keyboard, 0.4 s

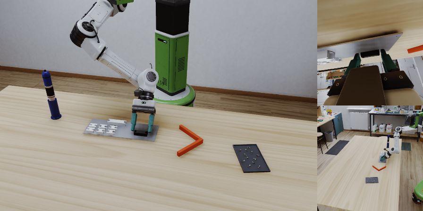R -74 693 926, -12 70 -70, 99 0 -17, 62. Base. Camera 721, 0 53 85, 100 0 0

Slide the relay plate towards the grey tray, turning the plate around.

> d1 r30
